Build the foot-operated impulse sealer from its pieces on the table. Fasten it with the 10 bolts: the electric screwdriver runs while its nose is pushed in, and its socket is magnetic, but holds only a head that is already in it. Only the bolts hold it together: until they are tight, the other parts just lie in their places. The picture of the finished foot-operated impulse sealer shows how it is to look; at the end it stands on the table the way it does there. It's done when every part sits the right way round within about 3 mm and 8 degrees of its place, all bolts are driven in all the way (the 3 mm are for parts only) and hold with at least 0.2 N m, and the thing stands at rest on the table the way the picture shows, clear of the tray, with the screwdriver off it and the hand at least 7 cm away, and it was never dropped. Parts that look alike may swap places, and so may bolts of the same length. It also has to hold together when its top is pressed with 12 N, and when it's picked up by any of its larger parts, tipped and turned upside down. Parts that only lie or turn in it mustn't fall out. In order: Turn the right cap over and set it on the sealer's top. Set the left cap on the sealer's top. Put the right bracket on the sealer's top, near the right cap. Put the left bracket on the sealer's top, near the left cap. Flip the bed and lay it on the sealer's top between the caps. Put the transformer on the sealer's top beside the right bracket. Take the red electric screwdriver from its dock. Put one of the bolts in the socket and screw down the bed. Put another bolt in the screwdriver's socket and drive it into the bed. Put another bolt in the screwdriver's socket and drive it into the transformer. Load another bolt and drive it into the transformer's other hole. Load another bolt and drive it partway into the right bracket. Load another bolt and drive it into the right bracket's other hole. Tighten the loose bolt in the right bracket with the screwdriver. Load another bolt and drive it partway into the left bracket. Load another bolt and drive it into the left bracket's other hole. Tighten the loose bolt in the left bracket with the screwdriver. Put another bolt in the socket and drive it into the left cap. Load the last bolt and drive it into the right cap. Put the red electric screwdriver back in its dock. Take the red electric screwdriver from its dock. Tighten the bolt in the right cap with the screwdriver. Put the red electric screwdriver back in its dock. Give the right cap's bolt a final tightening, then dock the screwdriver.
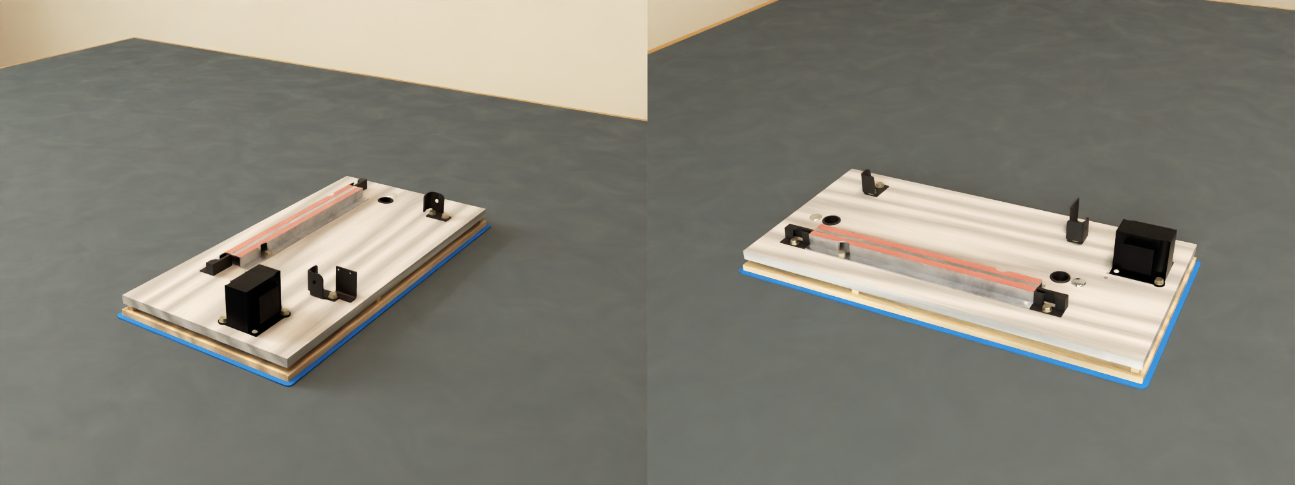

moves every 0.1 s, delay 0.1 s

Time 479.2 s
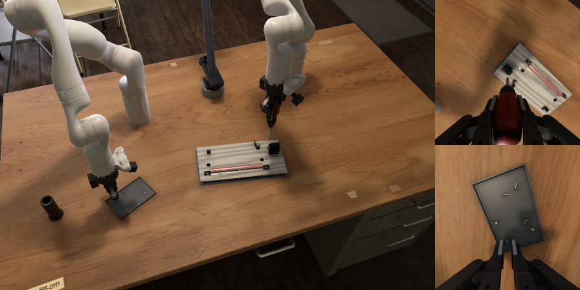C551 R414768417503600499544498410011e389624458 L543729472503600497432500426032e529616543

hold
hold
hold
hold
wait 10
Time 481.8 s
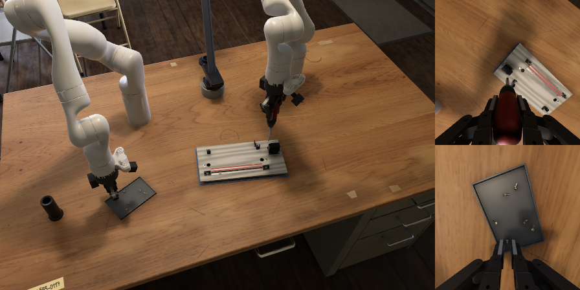C551 R414768417503600499544498410011e389624458 L543729472503600497432500426032e529616543

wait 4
R500501500 L500500500
R500502500 L500503500
R500504500500499500500 L500506500
R500506500500498500500 L501510499
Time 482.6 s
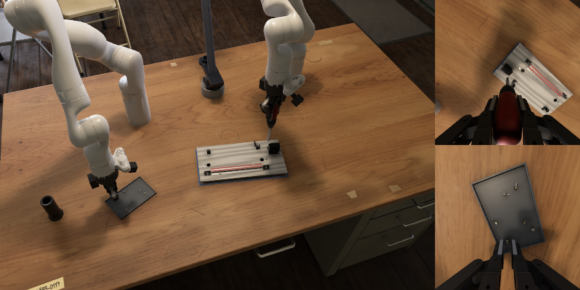C551 R414769417503600499544498410011e389624457 L543730472503600497432500426032e529616542

R501508501500497500500 L501512499499500500500
R501508501 L501512499
R500508500500498500500 L501510499
R500507500 L502507500
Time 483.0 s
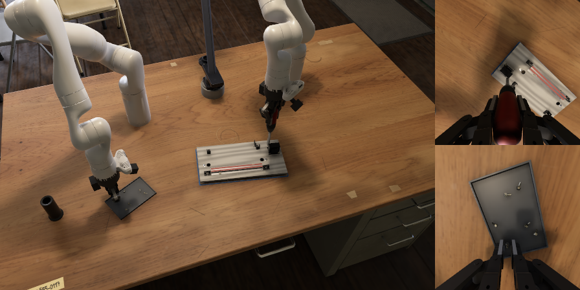C551 R414772418503600499547498412011e389625455 L543736471503600496432499427032e528617540

R500505500 L501505500
L500503498
L500502499
L501500500
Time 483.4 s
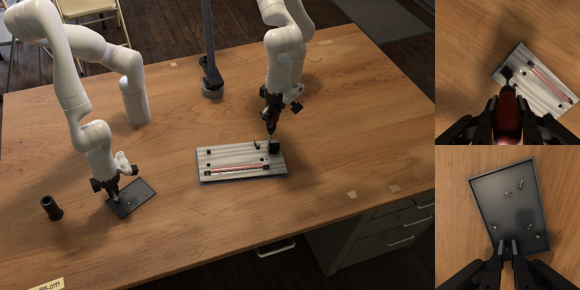C551 R414774418503600499547498412011e389627453 L543738471503600496432499427032e527618539

R500500500500500500489 L501500501
L500500501
L499500501
L498499500
